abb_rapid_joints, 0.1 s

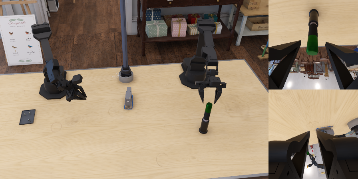R joints 16 -11 134 54 56 -94, 302 -257 121, 0 70 -71, -98 14 14, 15. L joints 10 -2 102 -1 51 1, 495 394 199, 48 -8 -87, 17 99 0, 56. Camera 1480 -94 1152, -76 8 -64, 10 99 0
T_ROB_R: MoveAbsJ [16.1,-10.6,134.5,54.1,56.2,-94.5], vmax, fine, tool0;
T_ROB_R: g_MoveTo 15.2;
T_ROB_L: MoveAbsJ [10.1,-2.3,102.4,-0.6,50.8,0.7], vmax, fine, tool0;
T_ROB_L: g_MoveTo 55.8;

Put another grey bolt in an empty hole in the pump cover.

T_ROB_R: MoveAbsJ [9.9,-13.4,135.4,46.1,58.9,-89.8], vmax, fine, tool0;
